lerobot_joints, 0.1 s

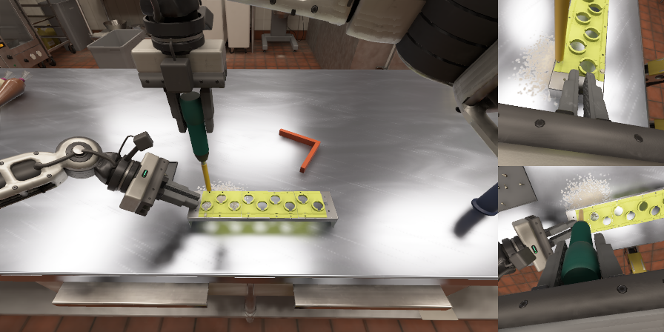R joints 106 -4 -87 70 -76 97 -105, 430 89 225, 1 0 -100, 0 -100 0, 34. L joints 54 61 -71 107 -59 50 -69, 398 119 57, 0 -82 -57, -100 0 0, 8. Torso joints 318. Base. Head 0 45. Camera 121 0 434, 71 0 -71, 0 -100 0
{"right_j1.pos": 106.0, "right_j2.pos": -4.0, "right_j3.pos": -87.4, "right_j4.pos": 69.5, "right_j5.pos": -75.8, "right_j6.pos": 96.6, "right_j7.pos": -105.3, "right_grip.pos": 31, "left_j1.pos": 53.9, "left_j2.pos": 61.5, "left_j3.pos": -71.4, "left_j4.pos": 107.0, "left_j5.pos": -59.3, "left_j6.pos": 49.9, "left_j7.pos": -68.6, "left_grip.pos": 7, "t1.pos": 318.0, "forward.pos": 0.0, "left.pos": 0.0, "turn_left.pos": 0.0, "pan.pos": 0.1, "tilt.pos": 44.9}

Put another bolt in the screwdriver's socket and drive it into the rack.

{"right_j1.pos": 105.8, "right_j2.pos": -4.0, "right_j3.pos": -87.5, "right_j4.pos": 69.4, "right_j5.pos": -76.0, "right_j6.pos": 96.5, "right_j7.pos": -105.5, "right_grip.pos": 22, "left_j1.pos": 53.9, "left_j2.pos": 61.3, "left_j3.pos": -71.7, "left_j4.pos": 106.8, "left_j5.pos": -59.7, "left_j6.pos": 50.0, "left_j7.pos": -68.4, "left_grip.pos": 8, "t1.pos": 318.0, "forward.pos": 0.0, "left.pos": 0.0, "turn_left.pos": 0.0, "pan.pos": 0.1, "tilt.pos": 44.9}
